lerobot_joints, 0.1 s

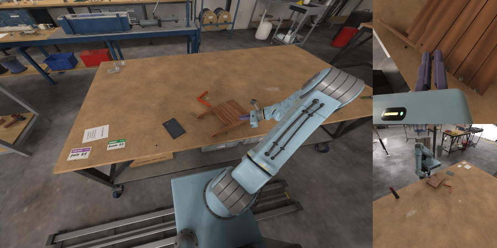R joints 61 48 12 105 26 76 11, 444 -271 78, 41 72 -56, 87 -50 0, 6. Torso joints 455. Base. Camera 13 170 675, 60 -12 -79, -20 -98 0
{"j1.pos": 61.5, "j2.pos": 48.0, "j3.pos": 11.5, "j4.pos": 104.7, "j5.pos": 26.1, "j6.pos": 76.0, "j7.pos": 10.9, "grip.pos": 8, "t1.pos": 455.2, "forward.pos": 0.0, "left.pos": 0.0, "turn_left.pos": 0.0}

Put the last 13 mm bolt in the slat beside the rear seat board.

{"j1.pos": 61.3, "j2.pos": 48.0, "j3.pos": 11.5, "j4.pos": 104.9, "j5.pos": 26.3, "j6.pos": 75.6, "j7.pos": 11.0, "grip.pos": 0, "t1.pos": 455.2, "forward.pos": 0.0, "left.pos": 0.0, "turn_left.pos": 0.0}
